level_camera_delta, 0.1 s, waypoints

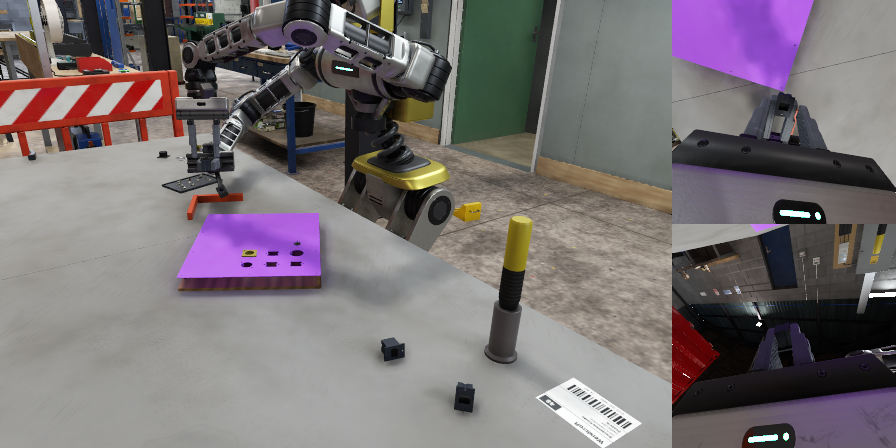R -296 336 1131, 13 -18 -97, 99 0 14, 19. L -295 303 1130, 1 98 -19, -99 -2 -14, 38. Base. Camera 485, 0 39 92, 100 0 0

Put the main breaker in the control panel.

R500500500500499500490 L500507499500500500500 B500500500
